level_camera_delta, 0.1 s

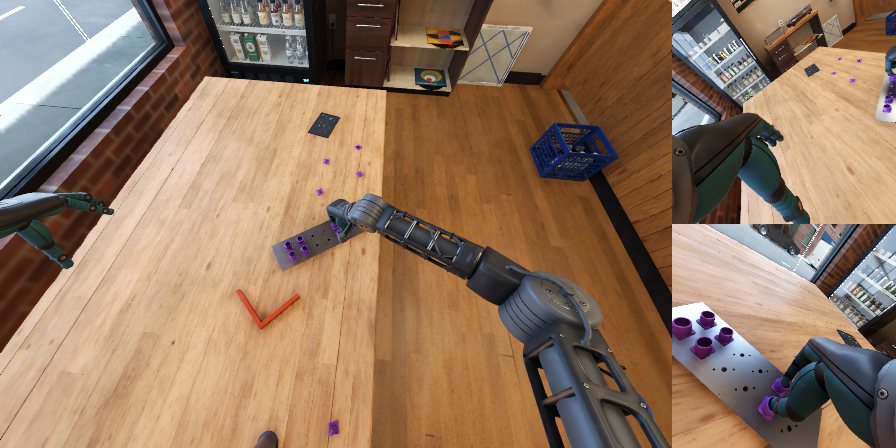R 5 658 363, 0 100 0, -61 0 80, 9, tips 17 30 124, 15 64 125, 6 43 74, -10 40 66. L -494 406 203, 0 100 0, -14 0 -99, 96, tips 15 12 123, 21 -106 124, 4 -106 125, -13 -107 122. Base. Head 8 61. Camera 692, 0 87 49, 100 0 0

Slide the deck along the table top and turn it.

R508501508500481500491t499506499i501493498m500500497r500500497 L500500500 B500500500
